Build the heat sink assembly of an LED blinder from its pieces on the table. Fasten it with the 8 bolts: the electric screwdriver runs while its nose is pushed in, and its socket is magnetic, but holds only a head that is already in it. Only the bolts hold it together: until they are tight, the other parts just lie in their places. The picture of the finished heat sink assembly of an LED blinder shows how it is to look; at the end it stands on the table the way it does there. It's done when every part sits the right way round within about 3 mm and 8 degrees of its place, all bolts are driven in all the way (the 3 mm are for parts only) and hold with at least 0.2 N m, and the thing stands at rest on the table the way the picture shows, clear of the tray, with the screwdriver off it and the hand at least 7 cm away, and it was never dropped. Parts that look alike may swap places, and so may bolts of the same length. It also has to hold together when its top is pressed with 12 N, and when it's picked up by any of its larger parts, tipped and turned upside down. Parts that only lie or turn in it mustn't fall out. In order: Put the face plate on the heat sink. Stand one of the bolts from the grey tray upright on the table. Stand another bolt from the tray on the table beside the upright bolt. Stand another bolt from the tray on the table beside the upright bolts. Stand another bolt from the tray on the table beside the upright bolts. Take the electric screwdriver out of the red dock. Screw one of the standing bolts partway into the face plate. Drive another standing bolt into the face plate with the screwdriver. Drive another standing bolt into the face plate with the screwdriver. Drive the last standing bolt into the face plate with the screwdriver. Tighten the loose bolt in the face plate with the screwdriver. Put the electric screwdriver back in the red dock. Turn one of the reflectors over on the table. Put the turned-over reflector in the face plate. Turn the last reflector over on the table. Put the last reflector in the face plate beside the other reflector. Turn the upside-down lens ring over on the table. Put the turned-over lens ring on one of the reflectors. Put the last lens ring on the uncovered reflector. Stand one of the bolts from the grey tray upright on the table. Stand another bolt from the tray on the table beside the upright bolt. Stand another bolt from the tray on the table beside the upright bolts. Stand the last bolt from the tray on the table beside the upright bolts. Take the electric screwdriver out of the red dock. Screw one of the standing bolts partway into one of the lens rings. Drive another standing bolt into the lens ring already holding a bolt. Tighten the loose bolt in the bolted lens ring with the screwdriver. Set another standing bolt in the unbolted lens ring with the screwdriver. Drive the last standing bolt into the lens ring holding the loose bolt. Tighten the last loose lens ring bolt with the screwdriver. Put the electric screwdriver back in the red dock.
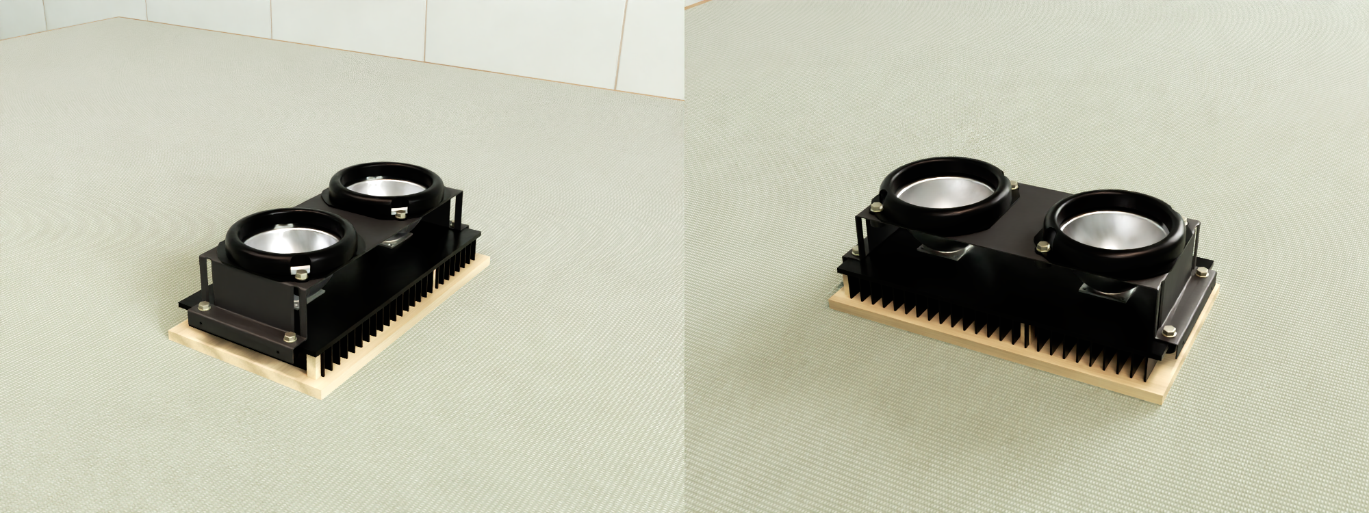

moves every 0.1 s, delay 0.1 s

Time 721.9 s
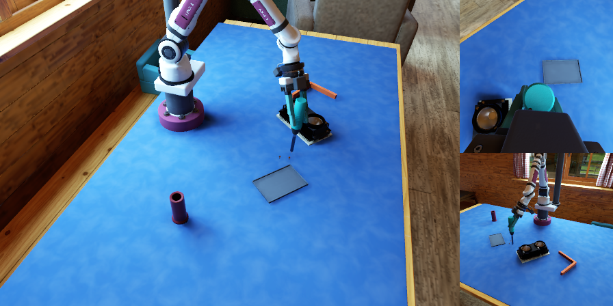C545 R559672450519586452408499462033

R504486509500508500500
R505489515500513500500
R507490521500518500500
R509488526500522499500
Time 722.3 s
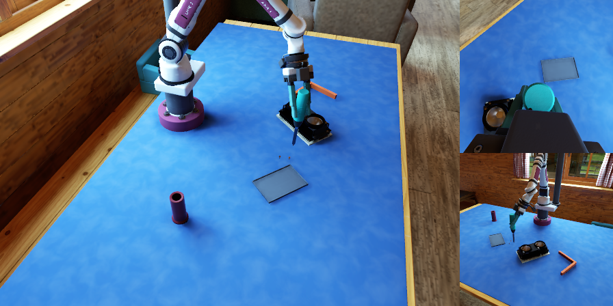C545 R561667454511586450403498476033

R510486530500525499500
R510486533500527499500
R510486533500526500500
R510487530500524500500
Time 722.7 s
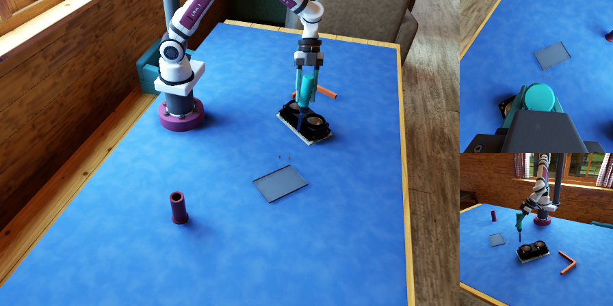C545 R565661467493586449401499512033

R508490525500520499500
R506493519500516499500
R504499512500510500500
R504504506500506500500
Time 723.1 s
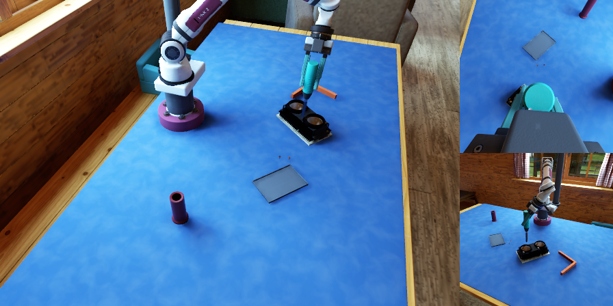C545 R568657477480586453408499538033

R503506502
R502505500
R501502500
hold
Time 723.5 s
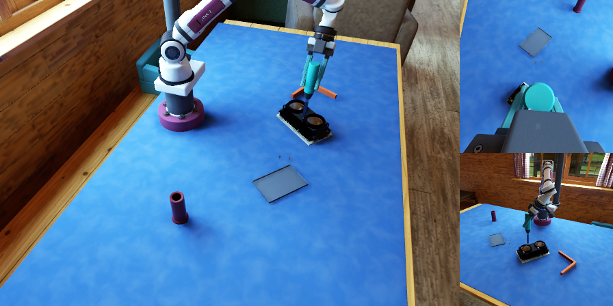C545 R569660477478586453409499541033

hold
hold
hold
hold
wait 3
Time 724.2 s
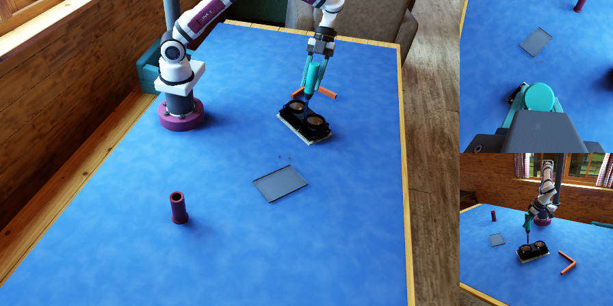C545 R569660477478586453409499541033

hold
hold
hold
hold
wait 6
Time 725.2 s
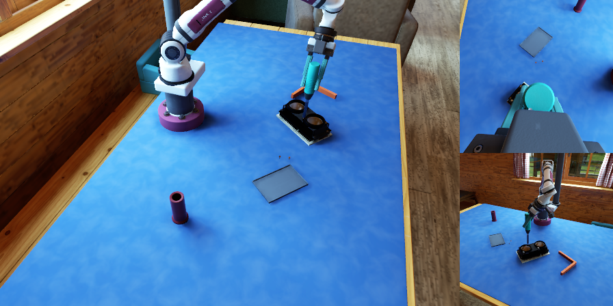C545 R569660477478586453409499541033

hold
hold
hold
hold
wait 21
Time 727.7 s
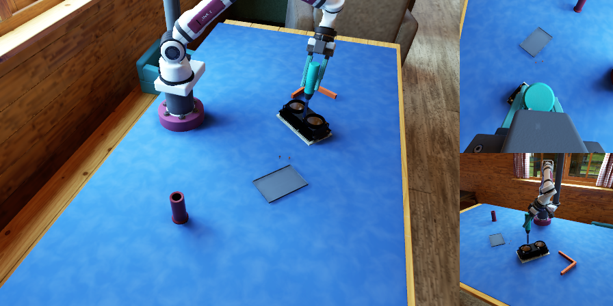C545 R569660477478586453409499541033

hold
hold
hold
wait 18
R501501501
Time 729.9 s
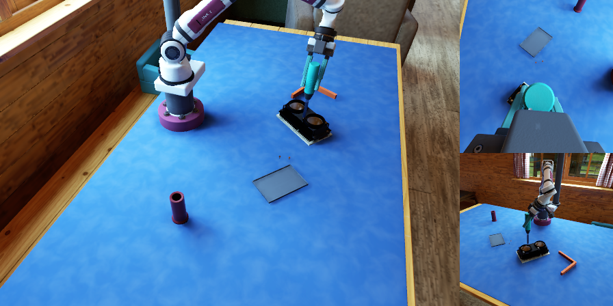C545 R569660477478586453409499541033

R501503502
R501504502
R500503501
R500502500
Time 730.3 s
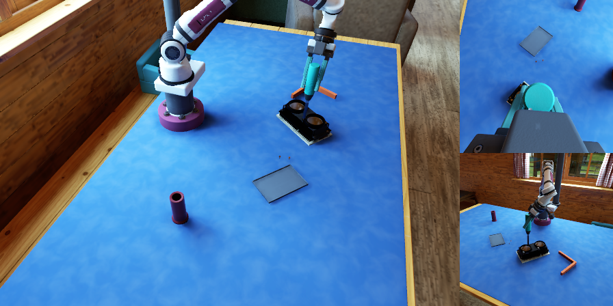C545 R569662478478586453409499541033

R501502500
R501502501
R500501501
hold
